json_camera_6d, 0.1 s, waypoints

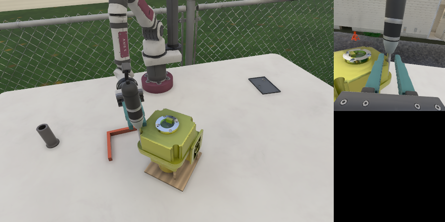R -80 32 504, 30 68 -67, -95 23 -20, 24. Camera 561, -4 -76 -65
{"arm": {"position": [-0.080, 0.032, 0.504], "rotation": [-0.017, -0.701, -0.712, -0.954, 0.225, -0.200], "gripper": 0.024}}

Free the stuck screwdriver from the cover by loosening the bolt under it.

{"arm": {"position": [-0.078, 0.035, 0.502], "rotation": [-0.016, -0.701, -0.713, -0.954, 0.225, -0.200], "gripper": 0.024}}
